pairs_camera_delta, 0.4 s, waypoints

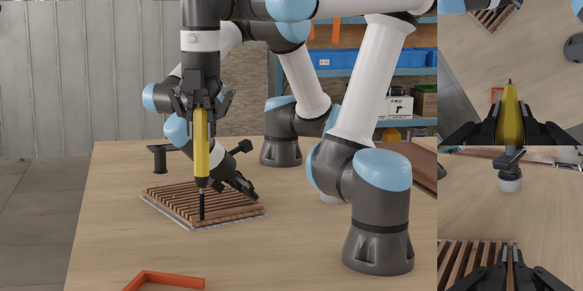R 79 122 1557, 62 60 51, 50 21 -84, 6. L -34 -36 1200, 0 97 23, 96 6 -27, 29. Camera 539, 0 -97 -23

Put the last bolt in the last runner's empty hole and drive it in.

R: position x=+0 y=+3 z=+1 grip=-1 | L: position x=+0 y=-1 z=+0 grip=-9
